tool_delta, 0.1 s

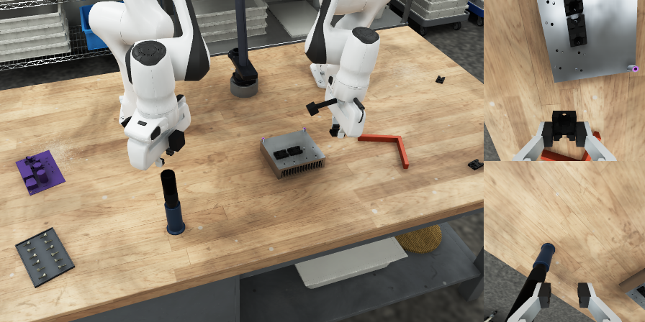R -186 728 809, 0 100 0, 45 0 89, 31. L 274 801 1000, -12 99 -12, -18 10 98, 24. Camera 917, 0 68 74, 100 0 0

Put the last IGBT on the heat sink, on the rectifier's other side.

R500500500500500500500 L516505506497497497476
